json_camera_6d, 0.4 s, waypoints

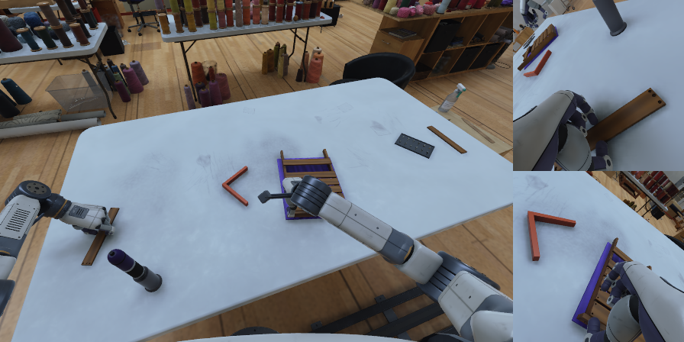R 100 104 693, 0 66 76, -5 -75 65, 27, tips 16 18 107, 16 76 107, 6 44 74, -10 40 66, -21 39 59. L -514 210 723, 0 65 76, -100 -1 1, 15, tips 17 -26 107, 17 -67 108, 6 -45 62, -10 -43 56, -22 -42 51. Base. Head -3 49. Camera 684, 0 -65 -76
{"right": {"position": [0.100, 0.104, 0.693], "rotation": [-0.999, 0.040, -0.035, -0.053, -0.754, 0.654], "gripper": 0.027, "thumb": [0.016, 0.018, 0.107], "index": [0.016, 0.076, 0.107], "middle": [0.006, 0.044, 0.074], "ring": [-0.010, 0.040, 0.066], "little": [-0.021, 0.039, 0.059]}, "left": {"position": [-0.514, 0.210, 0.723], "rotation": [-0.011, 0.760, -0.649, -1.000, -0.007, 0.010], "gripper": 0.015, "thumb": [0.017, -0.026, 0.107], "index": [0.017, -0.067, 0.108], "middle": [0.006, -0.045, 0.062], "ring": [-0.010, -0.043, 0.056], "little": [-0.022, -0.042, 0.051]}, "base": [0.000, 0.000, 0.000], "head": [-0.047, 0.862]}

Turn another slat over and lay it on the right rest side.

{"right": {"position": [0.085, 0.096, 0.686], "rotation": [-0.995, -0.067, -0.069, 0.000, -0.716, 0.698], "gripper": 0.027, "thumb": [0.016, 0.018, 0.106], "index": [0.016, 0.076, 0.107], "middle": [0.006, 0.044, 0.074], "ring": [-0.010, 0.040, 0.065], "little": [-0.021, 0.039, 0.059]}, "left": {"position": [-0.513, 0.192, 0.701], "rotation": [-0.013, 0.759, -0.651, -1.000, -0.006, 0.013], "gripper": 0.000, "thumb": [0.017, -0.035, 0.103], "index": [0.019, -0.057, 0.103], "middle": [0.006, -0.045, 0.063], "ring": [-0.010, -0.043, 0.056], "little": [-0.021, -0.041, 0.052]}, "base": [0.000, 0.000, 0.000], "head": [-0.047, 0.862]}
